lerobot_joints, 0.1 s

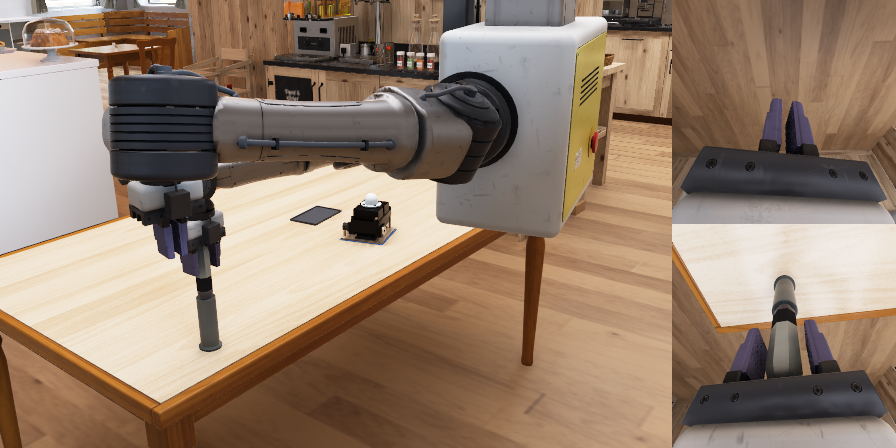R joints 68 -3 -79 52 65 -85 -117, 606 56 186, 2 -1 -100, -16 -99 0, 45. L joints 115 65 -122 121 94 -77 -153, 429 329 353, 0 0 -100, -42 -91 0, 9. Torso joints 435. Base. Camera -241 1069 733, 44 -83 -34, -89 -46 -3
{"right_j1.pos": 68.0, "right_j2.pos": -2.7, "right_j3.pos": -79.3, "right_j4.pos": 51.9, "right_j5.pos": 64.6, "right_j6.pos": -85.1, "right_j7.pos": -117.0, "right_grip.pos": 48, "left_j1.pos": 115.2, "left_j2.pos": 65.4, "left_j3.pos": -121.7, "left_j4.pos": 121.2, "left_j5.pos": 94.5, "left_j6.pos": -77.3, "left_j7.pos": -152.5, "left_grip.pos": 10, "t1.pos": 434.5, "forward.pos": 0.0, "left.pos": 0.0, "turn_left.pos": 0.0}

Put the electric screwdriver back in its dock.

{"right_j1.pos": 68.2, "right_j2.pos": -2.5, "right_j3.pos": -79.2, "right_j4.pos": 52.3, "right_j5.pos": 64.7, "right_j6.pos": -85.4, "right_j7.pos": -116.8, "right_grip.pos": 48, "left_j1.pos": 115.2, "left_j2.pos": 65.4, "left_j3.pos": -121.7, "left_j4.pos": 121.2, "left_j5.pos": 94.5, "left_j6.pos": -77.3, "left_j7.pos": -152.6, "left_grip.pos": 10, "t1.pos": 434.5, "forward.pos": 0.1, "left.pos": 0.0, "turn_left.pos": 0.0}
